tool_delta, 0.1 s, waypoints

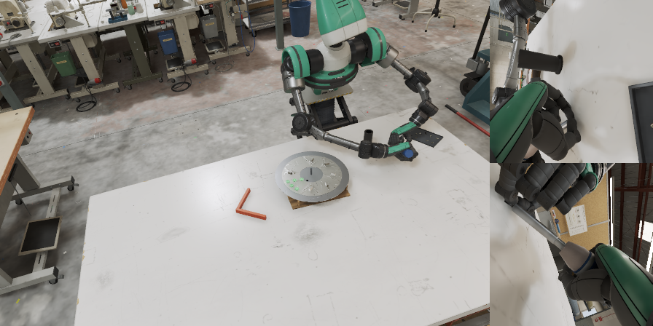R 600 1023 1074, 67 58 -46, 74 -55 39, 0, tips 36 64 103, 20 36 70, 5 35 70, -9 31 66, -21 29 64. L 577 1064 1204, -11 85 -52, 98 0 -21, 0, tips 19 -39 106, 19 -52 107, 7 -45 63, -10 -43 56, -22 -42 51. Base. Camera 1064, -8 66 75, 99 13 0

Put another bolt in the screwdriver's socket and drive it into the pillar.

R504502501500501501500t499502499i502507487m500508488r499510486l500510484 L501500502t499496499i501506496m500500500r500500500l501501501 B499500500
